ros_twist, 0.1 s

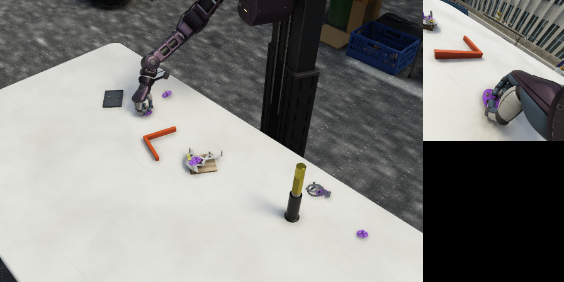R 503 -29 4, -9 27 -96, 78 62 10, 3, tips 15 28 90, 15 51 91, 6 37 62, -8 34 56, -18 32 50. Base. Camera 730 1447 1164, -24 -71 -66, -95 32 1

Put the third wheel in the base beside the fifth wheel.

twist: {linear: {x: 0.000, y: 0.000, z: 0.000}, angular: {x: 0.00, y: 0.00, z: 0.00}}
gripper: {position: 0.003}
thumb: {thumb_x: 0.000, thumb_y: 0.000, thumb_z: 0.000}
index: {index_x: 0.000, index_y: 0.000, index_z: 0.000}
middle: {middle_x: 0.000, middle_y: 0.000, middle_z: 0.000}
ring: {ring_x: 0.000, ring_y: 0.000, ring_z: 0.000}
little: {little_x: 0.000, little_y: 0.000, little_z: 0.000}
cmd_vel: {linear: {x: 0.000, y: 0.000}, angular: {z: 0.00}}
